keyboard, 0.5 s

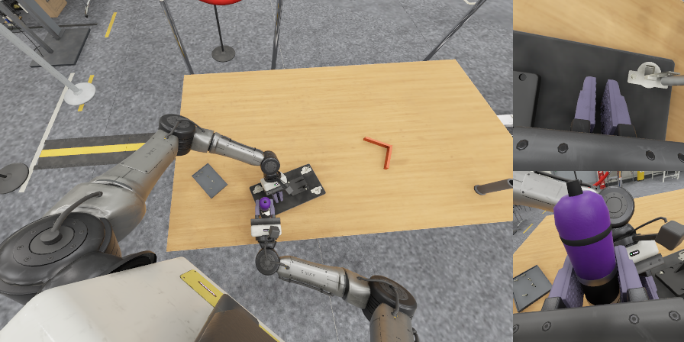R 27 589 111, -4 -2 100, 100 -1 4, 36. L 90 721 163, 25 76 -59, -92 0 -38, 11. Base. Head 34 68. Camera 1515, 0 93 37, 100 0 0

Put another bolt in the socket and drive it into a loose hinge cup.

R> r12 x36
